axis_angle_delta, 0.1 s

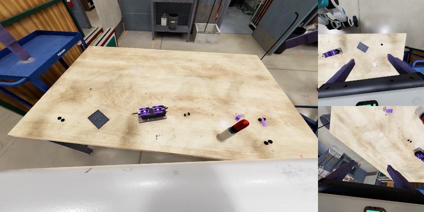R 476 -456 447, 66 14 -73, -44 87 -23, 128. L 449 448 411, 0 0 -100, 0 100 0, 128. Base. Head -2 56. Camera 141 -2 582, 56 -2 -83, -4 -100 0

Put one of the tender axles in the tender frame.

right position: -2.0 -6.3 -0.2; rotation: -0.21 -0.52 -0.83 1.0
left position: 0.0 0.0 0.0
base: 0.0 0.0 0.0
